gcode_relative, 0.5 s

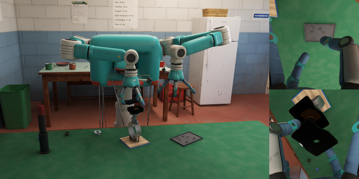R 413 12 220, 1 0 -100, 57 -82 1, 65, tips 0 -38 123, 91 0 113, 0 40 123, -86 0 116. L 354 245 238, -1 0 -100, -98 22 1, 32, tips 0 23 123, 90 0 114, 0 -22 123, -96 0 108. Base. Camera 1522 -62 587, -96 8 -27, 8 100 1

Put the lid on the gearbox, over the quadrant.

T1 G91 G1 X-5.1 Y22.9 Z-18.8 A-0.2 B0.0 C-8.3 S49.7
T2 G91 G1 X0.0 Y0.0 Z0.0 A0.0 B0.0 C0.0 S31.5
